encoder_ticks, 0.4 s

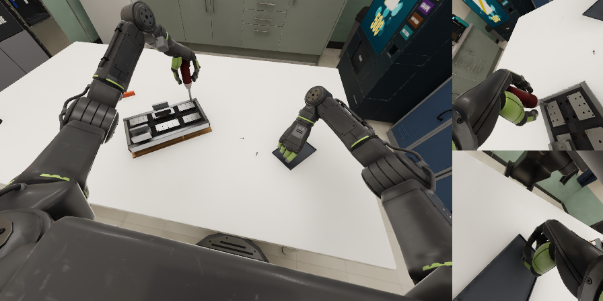R joints 63 18 -62 52 95 -113 -121, 465 -142 13, -10 5 -99, -90 41 11, 0, tips 18 41 105, 19 54 107, 6 45 63, -10 43 56, -22 42 51. L joints 67 31 -31 60 66 -86 -34, 633 274 175, -2 4 -100, -70 71 4, 38, tips 14 -16 124, 24 -67 125, 6 -69 125, -10 -43 56, -22 -41 51. Torso joints 356. Base. Head 12 56. Camera 93 15 553, 55 12 -83, 21 -98 0
2760,2258,1340,2641,3128,765,673,0,18,41,105,19,54,107,6,45,63,-10,43,56,-22,42,51,2813,2404,1693,2734,2794,1064,1664,38,14,-16,124,24,-67,125,6,-69,125,-10,-43,56,-22,-41,51,356,0,0,2048,2183,2681

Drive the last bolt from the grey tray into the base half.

2761,2257,1339,2640,3127,765,672,0,18,44,104,20,50,105,6,45,63,-10,43,56,-21,42,52,2816,2401,1687,2724,2789,1061,1659,38,14,-16,123,24,-67,125,6,-70,125,-10,-44,56,-21,-41,51,356,0,0,2048,2183,2681
